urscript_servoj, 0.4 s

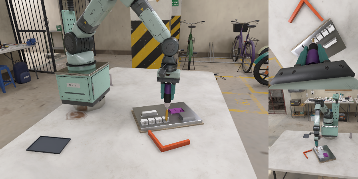R joints 23 44 15 100 -18 38 -87, 487 -142 921, -1 -1 -100, -100 3 1, 33. Camera 550 -932 1271, -25 89 -37, 97 26 -2
servoj([0.4069, 0.7663, 0.2581, 1.7520, -0.3056, 0.6619, -1.5159])
rq_move(165)

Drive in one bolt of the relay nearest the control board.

servoj([0.4162, 0.7309, 0.2720, 1.7498, -0.2942, 0.6993, -1.5245])
rq_move(255)
